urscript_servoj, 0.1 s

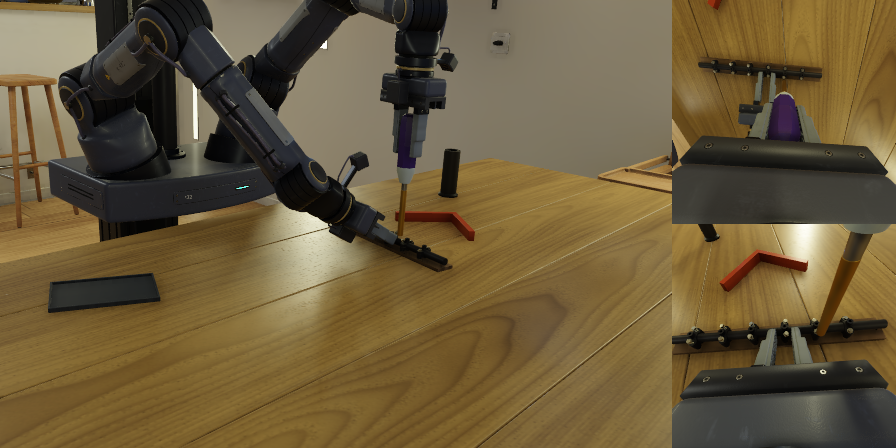R joints -4 66 5 83 64 35 48, 558 91 24, 14 84 -53, 99 -16 0, 20. L joints -16 52 5 54 -23 82 -76, 603 80 195, -1 -1 -100, 99 -16 -1, 32. Torso joints 455. Base. Camera 1265 -798 397, -65 70 -30, 72 69 5
servoj([-0.0773, 1.1601, 0.0920, 1.4465, 1.1208, 0.6080, 0.8338]) # right
rq_move(209) # right
servoj([-0.2712, 0.9127, 0.0876, 0.9343, -0.4038, 1.4271, -1.3227]) # left
rq_move(182) # left
set_torso([0.455])
set_base([0.000, 0.000, 0.0000])

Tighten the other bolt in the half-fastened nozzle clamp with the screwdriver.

servoj([-0.0778, 1.1597, 0.0912, 1.4463, 1.1201, 0.6090, 0.8356]) # right
rq_move(234) # right
servoj([-0.2702, 0.9095, 0.0885, 0.9362, -0.4027, 1.4253, -1.3232]) # left
rq_move(255) # left
set_base([0.000, 0.000, 0.0001])
